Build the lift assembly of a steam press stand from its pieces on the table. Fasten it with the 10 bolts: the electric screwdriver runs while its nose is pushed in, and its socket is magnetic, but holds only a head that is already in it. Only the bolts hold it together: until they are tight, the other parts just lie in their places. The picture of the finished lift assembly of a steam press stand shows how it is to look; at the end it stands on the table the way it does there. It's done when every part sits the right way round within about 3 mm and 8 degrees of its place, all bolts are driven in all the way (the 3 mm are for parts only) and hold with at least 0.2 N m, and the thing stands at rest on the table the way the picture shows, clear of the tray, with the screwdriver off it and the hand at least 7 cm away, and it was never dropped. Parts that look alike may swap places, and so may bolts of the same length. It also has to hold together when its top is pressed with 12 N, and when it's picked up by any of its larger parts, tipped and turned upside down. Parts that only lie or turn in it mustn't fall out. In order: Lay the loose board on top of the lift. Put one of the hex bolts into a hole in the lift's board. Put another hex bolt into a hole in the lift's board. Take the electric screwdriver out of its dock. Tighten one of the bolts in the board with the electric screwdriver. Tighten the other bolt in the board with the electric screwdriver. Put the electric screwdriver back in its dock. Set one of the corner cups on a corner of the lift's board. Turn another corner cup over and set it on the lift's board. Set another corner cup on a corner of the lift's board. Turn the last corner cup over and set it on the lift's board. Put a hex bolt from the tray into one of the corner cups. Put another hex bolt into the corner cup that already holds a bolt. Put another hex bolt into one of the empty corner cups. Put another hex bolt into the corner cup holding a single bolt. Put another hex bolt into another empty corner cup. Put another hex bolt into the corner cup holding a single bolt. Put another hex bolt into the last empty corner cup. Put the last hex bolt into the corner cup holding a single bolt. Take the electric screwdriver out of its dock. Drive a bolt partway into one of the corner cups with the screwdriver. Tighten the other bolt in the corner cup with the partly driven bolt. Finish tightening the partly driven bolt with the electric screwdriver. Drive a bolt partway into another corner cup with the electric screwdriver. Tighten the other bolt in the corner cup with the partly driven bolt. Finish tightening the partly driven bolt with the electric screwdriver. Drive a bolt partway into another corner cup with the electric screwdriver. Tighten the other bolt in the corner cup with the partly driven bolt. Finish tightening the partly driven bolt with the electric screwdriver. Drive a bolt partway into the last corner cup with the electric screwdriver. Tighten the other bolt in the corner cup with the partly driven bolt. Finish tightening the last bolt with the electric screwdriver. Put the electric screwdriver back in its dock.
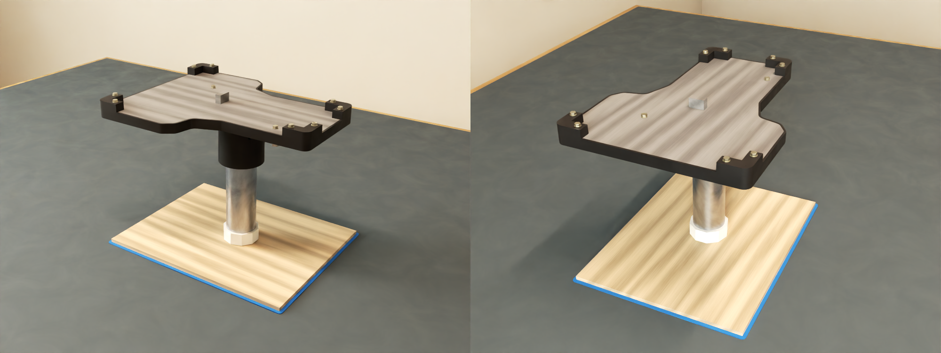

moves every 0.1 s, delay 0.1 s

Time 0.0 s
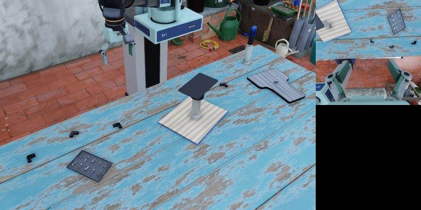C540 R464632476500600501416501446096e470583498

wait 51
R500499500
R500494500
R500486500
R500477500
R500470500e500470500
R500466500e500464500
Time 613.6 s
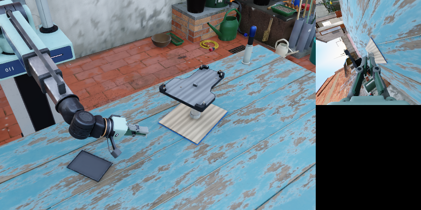C540 R487681432584544533449584518006e423651433

R519489509520507497500
R523486511521507497500
R526484512522506497500
R529483514522505497500
R531483514522504497500
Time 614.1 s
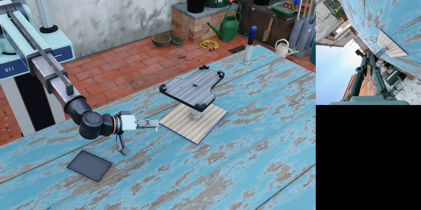C540 R497675437589529535456574550006e429653435

R530483513522503497500
R529484512522503497500
R528484512522502497500
R529483513522502498500
R529484512522501498500
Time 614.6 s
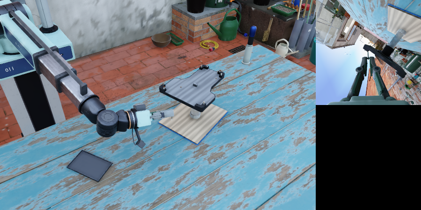C540 R511668442592512538462554575006e440655438

R528484512522500498500
R528485512522500498500
R528484513522499499500
R528484513522499499500
R527485512521499499500
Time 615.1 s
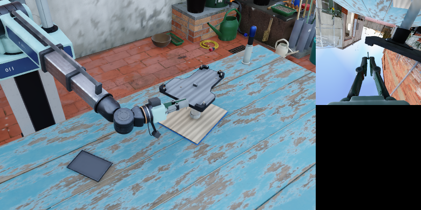C540 R524661448592496540462525589006e452657441

R523489510519499499500
R518494507516499499500
R512501505511499499500
R507506503506499500500
R503509502503499500500
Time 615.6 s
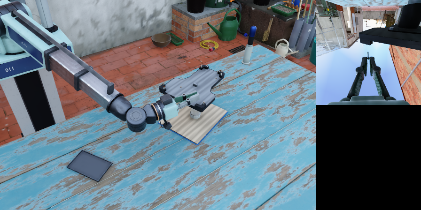C540 R533658452591485539461503592006e461659444

R501509502
hold
R500503500
hold
hold
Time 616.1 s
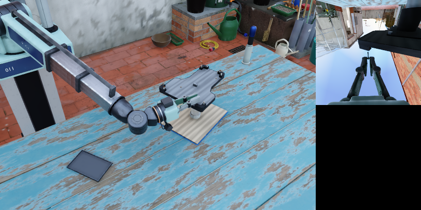C540 R533660452591484539460501592006e462663445

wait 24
R500501501
hold
R499503501
R500504500
R500504499
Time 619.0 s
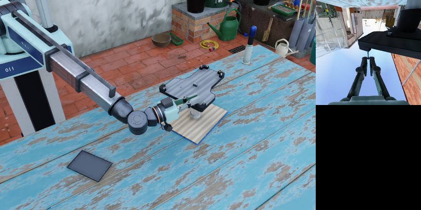C540 R533661452591484539460501592006e462663445

hold
R500502500
R500502500
R500502500
R500502500
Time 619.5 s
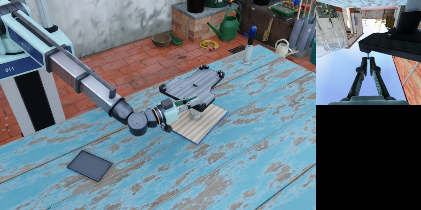C540 R533662452591484539460501592006e462664445

hold
R500502500
hold
hold
hold
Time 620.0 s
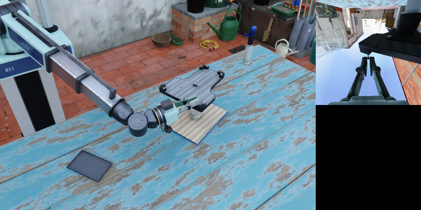C540 R533663452591484539460501592006e462665445

hold
hold
hold
hold
hold
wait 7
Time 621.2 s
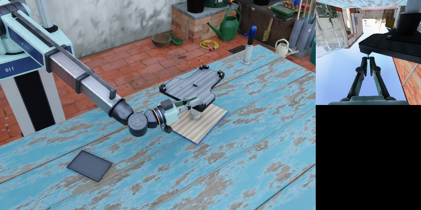C540 R533663452591484539460501592006e462665445

hold
hold
R500501499
R500502500
R500503500
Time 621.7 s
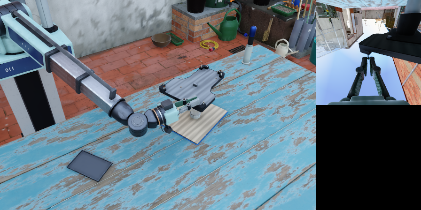C540 R533663452591484539460501592006e462665445

R501503500
R501503500
hold
R500502501
R500502501
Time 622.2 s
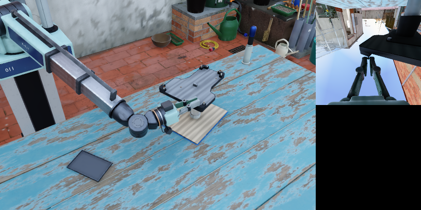C540 R534664452591484539460501592006e462666444

hold
R500501500
hold
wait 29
R500500500500500500514
R500500500500500500506
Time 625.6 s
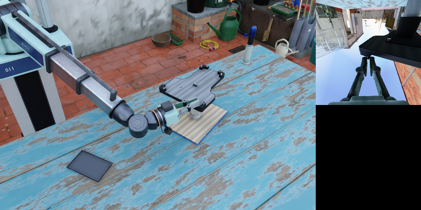C540 R534665452591484539460501592006e462667445

hold
hold
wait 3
R500500499
R499499499
R498498498
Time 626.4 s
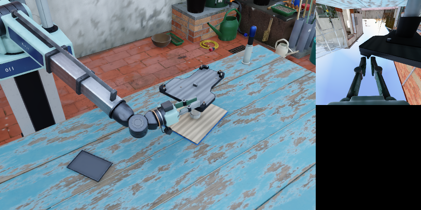C540 R534665452591484539460501592012e462667445

R497496498
R496492497
R495486497
R493477497
R493467498
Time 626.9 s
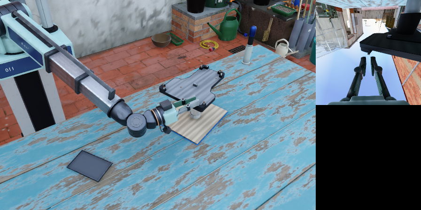C540 R532662451591484539460501592012e461664444

R494459499
R496458500
R499462500
R501470500
R501481500
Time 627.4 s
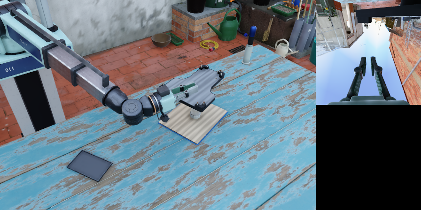C540 R530645451591485540460501592012e459649444

R500490500
hold
hold
hold
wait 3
B500504500
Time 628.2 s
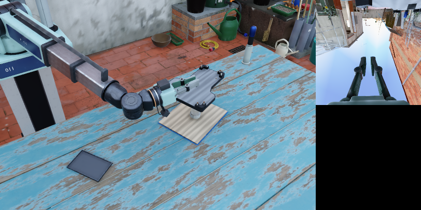C540 R530640451591485539460501592012e459645444

B500515500
B500529501
B499542501
B499551501
B500557501
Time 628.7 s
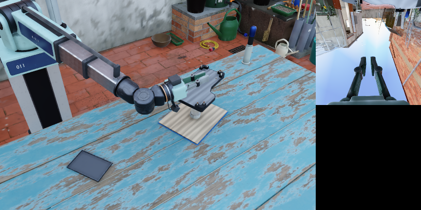C540 R542640459590484540460501592012e468645450

B499559501
B499558501
B500553501
B500544501
B500532500
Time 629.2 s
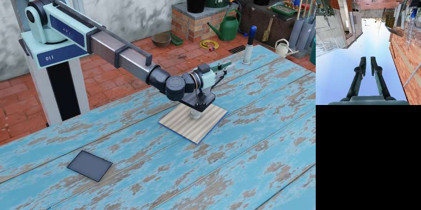C540 R569640477590485540460501592012e495645468

B500518500
hold
hold
hold
hold
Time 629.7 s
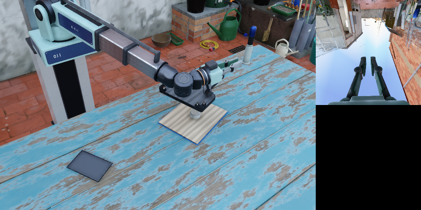C540 R573640480590484540460501592012e502645473

hold
hold
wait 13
R500500500500500500540
R500500501500500500540
R502500505498499501540
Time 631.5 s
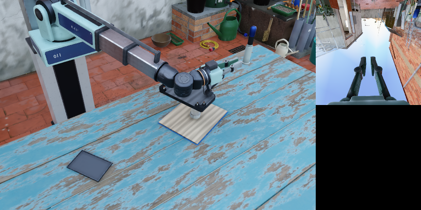C540 R574640481590485540460501591012e502645473

R504501511495497501540
R507502519492494502521
R511503526488492503500
R514503534485490504500
R517503540483488504500
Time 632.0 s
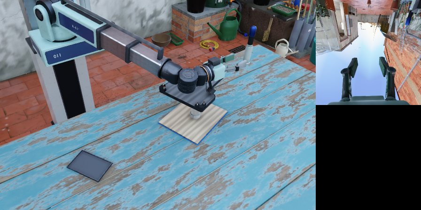C540 R577641488587492548453510588057e506643475

R518503542482487504500
R519504543482487504500
R519504544482487504500
R519505545482487504500
R519505545482486504500
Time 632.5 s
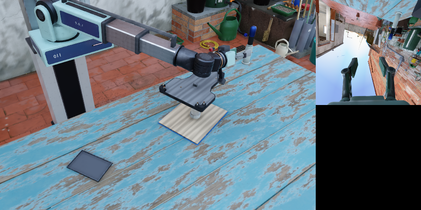C540 R585643508576514564435529571057e519634484

R518505545482486504500
R518505544482486504500
R518504543482486503500
R519504542482486503500
R519504542482486503500
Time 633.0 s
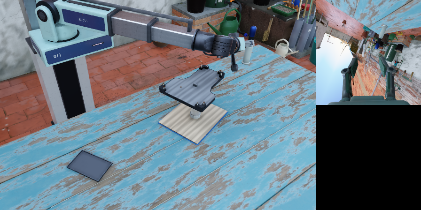C540 R594645529559537571421542544057e535624497

R519504542482486504500
R519504541482486504500
R519504541482486503500
R519505542482486503500
R519505542482486503500
